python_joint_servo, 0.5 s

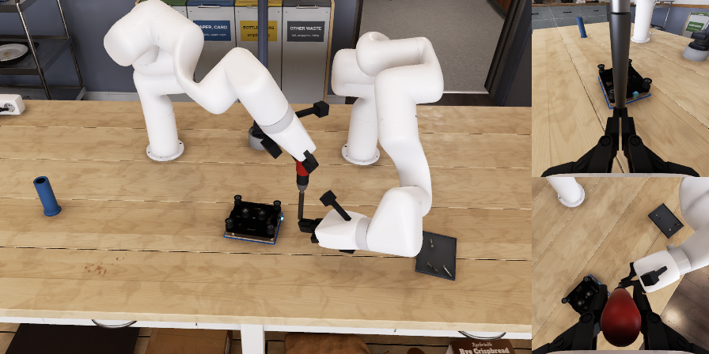R joints 8 32 40 75 10 75 96, 489 118 296, -28 41 -87, 83 56 0, 34. L joints 7 42 -11 97 57 98 -149, 503 139 94, -48 -80 -35, -86 52 0, 3. Camera 1351 71 936, -78 -4 -63, -4 100 -1
right.servo_j([0.138, 0.559, 0.703, 1.316, 0.167, 1.303, 1.678])
right.gripper.move(0.034)
left.servo_j([0.129, 0.741, -0.185, 1.698, 1.001, 1.703, -2.605])
left.gripper.move(0.003)

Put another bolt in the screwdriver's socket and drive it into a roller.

right.servo_j([0.158, 0.618, 0.710, 1.227, 0.137, 1.387, 1.595])
right.gripper.move(0.000)
left.servo_j([0.126, 0.803, -0.168, 1.586, 0.938, 1.768, -2.602])
left.gripper.move(0.000)
